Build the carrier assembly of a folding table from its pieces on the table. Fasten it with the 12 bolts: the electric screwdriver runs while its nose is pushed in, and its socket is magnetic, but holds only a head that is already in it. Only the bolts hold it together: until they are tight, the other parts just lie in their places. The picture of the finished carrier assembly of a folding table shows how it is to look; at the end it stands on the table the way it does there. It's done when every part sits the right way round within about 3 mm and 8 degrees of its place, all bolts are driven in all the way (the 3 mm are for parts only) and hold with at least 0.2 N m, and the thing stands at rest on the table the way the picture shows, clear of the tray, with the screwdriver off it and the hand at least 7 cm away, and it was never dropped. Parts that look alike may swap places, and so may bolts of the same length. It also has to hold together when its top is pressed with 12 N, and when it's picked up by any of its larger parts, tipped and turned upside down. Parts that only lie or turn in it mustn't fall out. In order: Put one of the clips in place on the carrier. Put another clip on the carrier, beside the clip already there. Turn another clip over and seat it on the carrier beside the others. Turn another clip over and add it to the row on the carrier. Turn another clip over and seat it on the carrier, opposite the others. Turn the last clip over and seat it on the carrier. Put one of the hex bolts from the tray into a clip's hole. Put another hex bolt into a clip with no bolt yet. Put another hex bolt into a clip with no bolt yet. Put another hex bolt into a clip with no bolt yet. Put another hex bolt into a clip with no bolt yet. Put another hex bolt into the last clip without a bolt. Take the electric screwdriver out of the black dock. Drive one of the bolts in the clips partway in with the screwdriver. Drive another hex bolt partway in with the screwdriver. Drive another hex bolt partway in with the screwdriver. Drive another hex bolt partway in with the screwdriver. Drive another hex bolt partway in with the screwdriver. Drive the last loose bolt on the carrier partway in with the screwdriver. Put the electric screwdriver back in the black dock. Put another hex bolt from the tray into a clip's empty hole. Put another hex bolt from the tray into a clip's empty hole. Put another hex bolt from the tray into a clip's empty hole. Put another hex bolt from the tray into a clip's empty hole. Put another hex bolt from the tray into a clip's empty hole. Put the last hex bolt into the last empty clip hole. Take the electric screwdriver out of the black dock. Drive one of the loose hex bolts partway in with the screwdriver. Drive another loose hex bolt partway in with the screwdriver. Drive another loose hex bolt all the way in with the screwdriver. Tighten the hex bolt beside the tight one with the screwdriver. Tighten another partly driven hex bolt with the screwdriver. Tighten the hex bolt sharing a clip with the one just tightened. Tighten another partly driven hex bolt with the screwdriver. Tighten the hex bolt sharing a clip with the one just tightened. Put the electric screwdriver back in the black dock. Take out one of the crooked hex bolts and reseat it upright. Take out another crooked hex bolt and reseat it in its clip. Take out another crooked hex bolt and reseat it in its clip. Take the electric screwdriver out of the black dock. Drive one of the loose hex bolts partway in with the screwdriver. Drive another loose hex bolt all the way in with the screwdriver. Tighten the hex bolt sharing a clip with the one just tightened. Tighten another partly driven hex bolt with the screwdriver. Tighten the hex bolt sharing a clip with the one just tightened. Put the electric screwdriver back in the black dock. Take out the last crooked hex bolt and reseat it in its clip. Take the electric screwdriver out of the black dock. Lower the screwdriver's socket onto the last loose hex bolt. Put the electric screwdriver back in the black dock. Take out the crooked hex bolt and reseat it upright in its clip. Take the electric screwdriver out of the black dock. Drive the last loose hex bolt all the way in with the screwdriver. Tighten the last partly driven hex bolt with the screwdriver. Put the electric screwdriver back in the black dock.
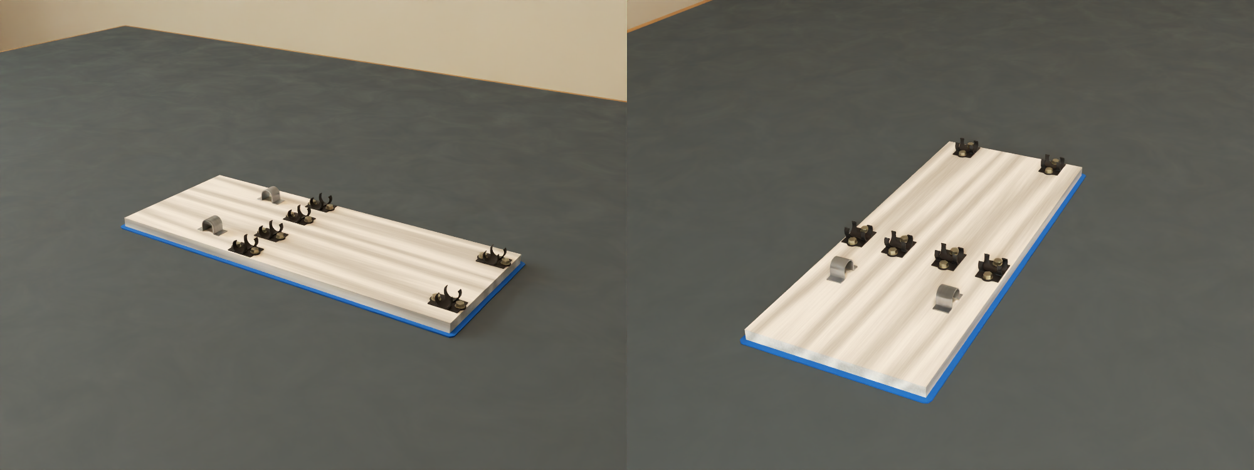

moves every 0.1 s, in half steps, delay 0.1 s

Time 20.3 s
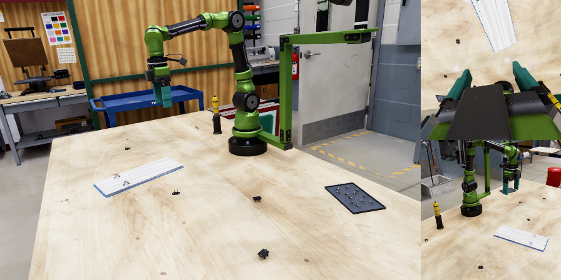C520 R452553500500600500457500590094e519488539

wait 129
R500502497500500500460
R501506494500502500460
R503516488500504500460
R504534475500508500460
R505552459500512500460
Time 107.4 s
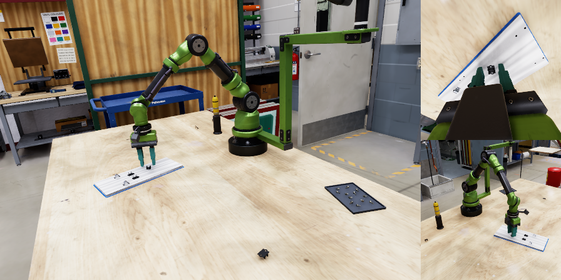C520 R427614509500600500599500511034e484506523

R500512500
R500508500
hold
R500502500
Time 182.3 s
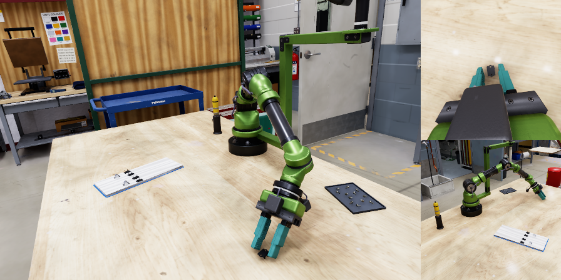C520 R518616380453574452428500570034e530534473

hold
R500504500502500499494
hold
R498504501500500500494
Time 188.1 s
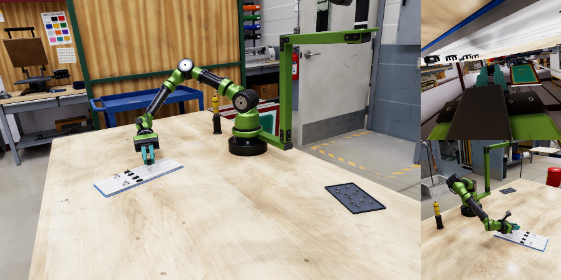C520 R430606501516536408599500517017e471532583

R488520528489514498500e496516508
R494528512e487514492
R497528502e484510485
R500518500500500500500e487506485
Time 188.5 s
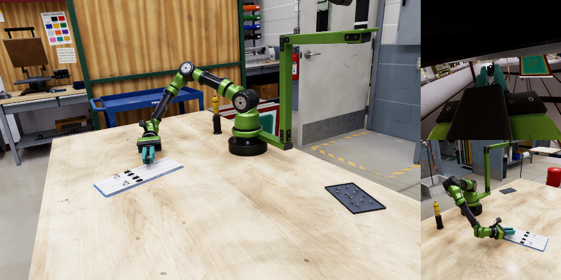C520 R428610506508530405600500508017e469535583

R500510500
hold
hold
hold
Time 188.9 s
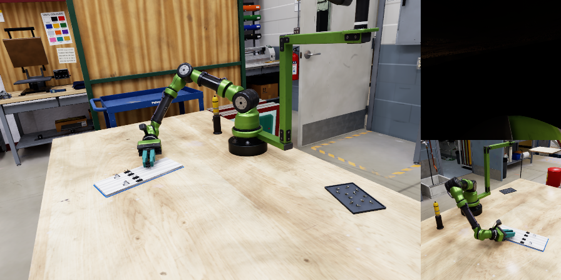C520 R428612506508530405600500508017e468536582

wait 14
R500502500
R500504500
R500506500
hold
R500502500
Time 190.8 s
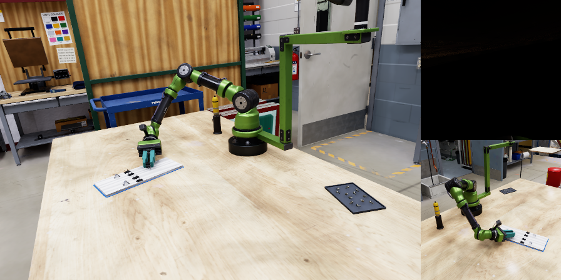C520 R428613506508529405600500508017e468536582

hold
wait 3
Re493490480
hold
R500500500500500500517
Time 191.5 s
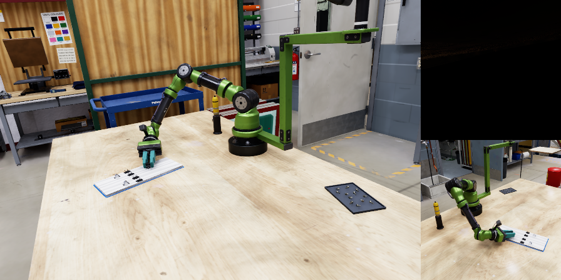C520 R428613506508530405600500508017e467535580

hold
hold
hold
hold
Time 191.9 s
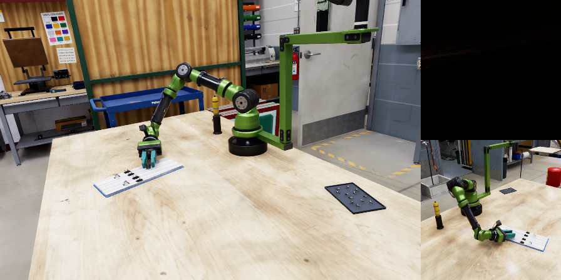C520 R427613507508530405600500508034e467535580

hold
R500498500
R500492500
R500484500e501480484
R500472500e503464473
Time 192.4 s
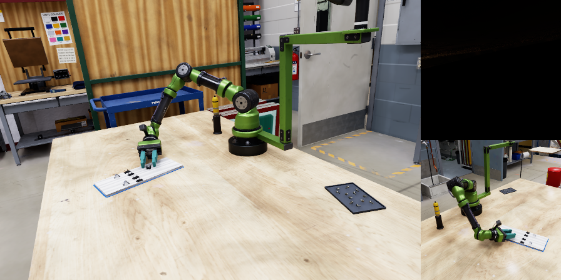C520 R427612507508530405600500508034e468533579

R501468502506500501500e507454465
R500474503516500501500
R500488503528500502500
R500500503542500504500
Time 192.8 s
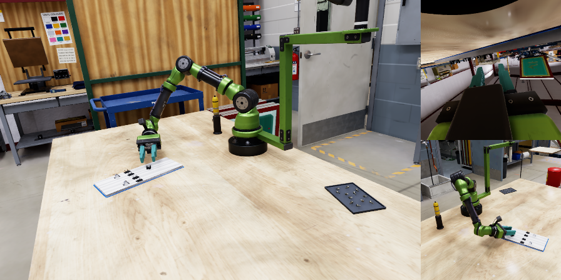C520 R427606507508537407600500508034e470522571

R501508504557500503500
R499512506565500505500
R499512506571498506500
R500512507572498507500
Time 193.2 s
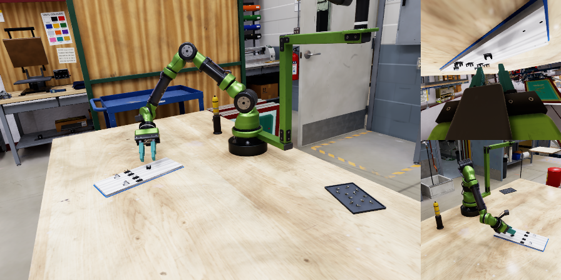C520 R428608508506572431600499508034e477508553

R499510506572500507500
R499508506569502507500
R498506504564502506500
R498506504552500504500
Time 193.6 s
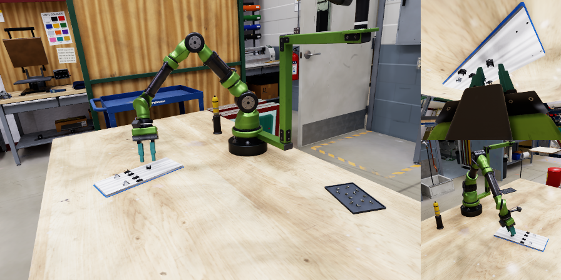C520 R428610509502597476600500508034e484503532

R497504502537500503500
R500504503521500502500
R501502502510500500500
hold
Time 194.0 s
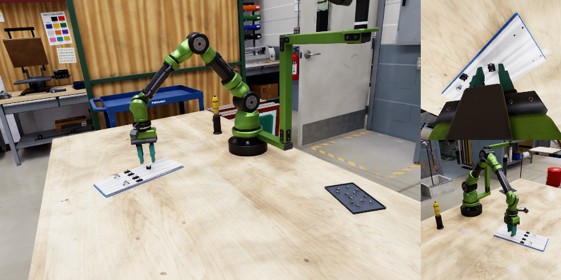C520 R427611510500600499600500508034e486504524

hold
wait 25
R502502499
R500506497
R500510497
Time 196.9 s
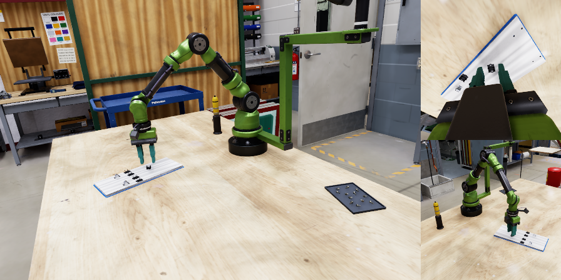C520 R427611510500600500600500508034e485504524

R499514498500498500500
R499516498
R499518498
R500516500
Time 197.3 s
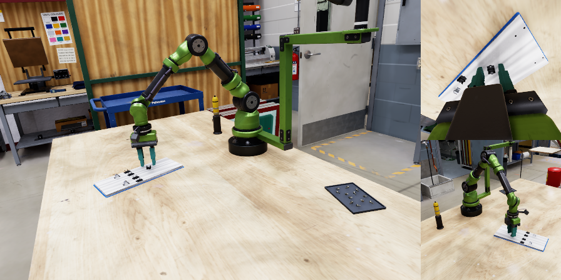C520 R427614509500600500600500509034e484506523

R500512500
R500508500
hold
hold
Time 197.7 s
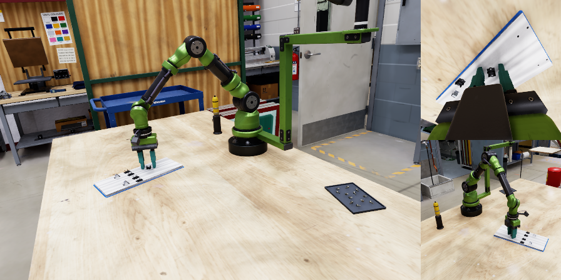C520 R427617509500600500600500509034e483507523

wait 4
Re504502485
hold
hold
hold
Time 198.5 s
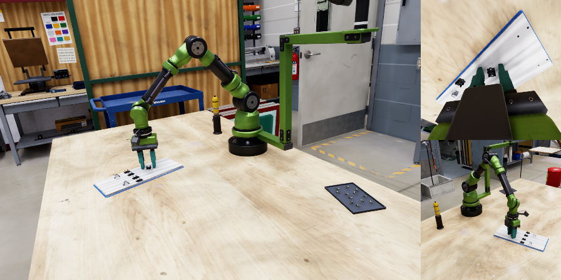C520 R427617509500600500600500509034e484507521

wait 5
R500502500500500500494
hold
hold
R500502500500500500494
hold
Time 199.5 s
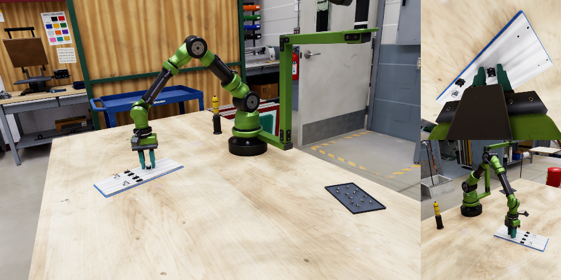C520 R427617509500600500600500509022e484507521

R500502500500500500494
hold
R500502500500500500494
hold
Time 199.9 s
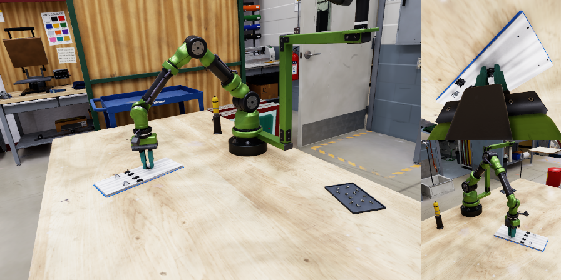C520 R427617509500600500600500509017e484507521

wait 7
R500500500
R503492500
R503482500500498500500
R500470500500496500500
R503470500500486500500
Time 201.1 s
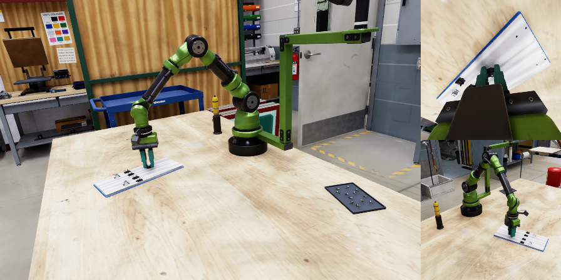C520 R428615509500600500600500510017e485506521

R510482500500472500500
R516494498500454500500
R522500499500436500500
R524500500500426500500
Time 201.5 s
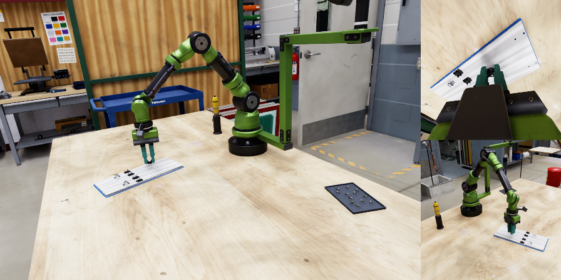C520 R430611509500600500593500536017e488502524

R527500500500422500500
R527500500502422499500
R528500497502422499500
R529500496500420500500
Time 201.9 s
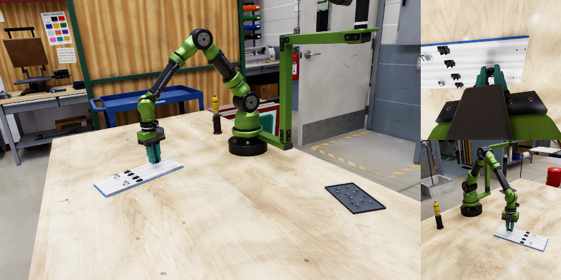C520 R436611509500600500559500581017e490500528

R530500498500420500500
R530502498499420498500
R530502498500422497500
R532502499500422500500
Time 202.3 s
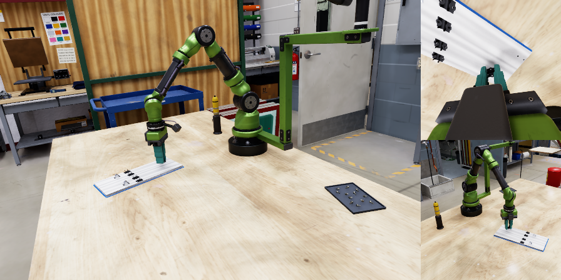C520 R442611508500600500503500600017e492498532

R530500498500422500500
R528500497500428500500
R525500497500438500500
R519500499500456500500
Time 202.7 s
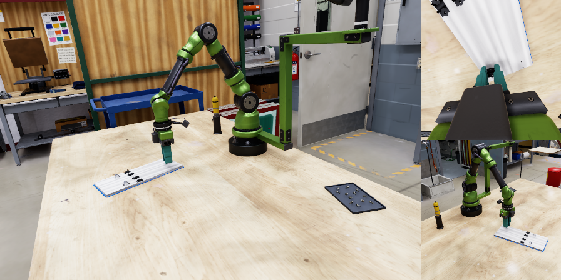C520 R449611508500600500451500587017e494496535

R510500500500474500500
R506500501502488499500
hold
R500500500500500500500
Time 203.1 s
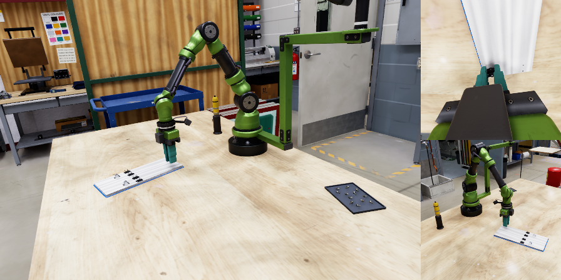C520 R451611508500600500436500577017e495496535

hold
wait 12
R501502502
R504504502
R507510507
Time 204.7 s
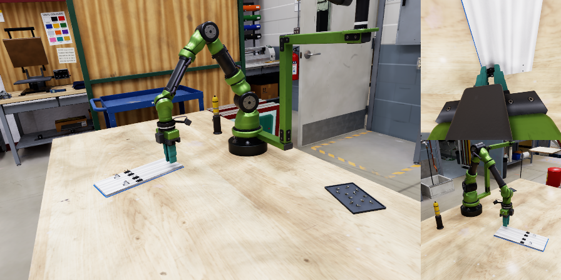C520 R451611508500600500436500577017e495496535

R511514509
R513516511
R511514509
R507512507
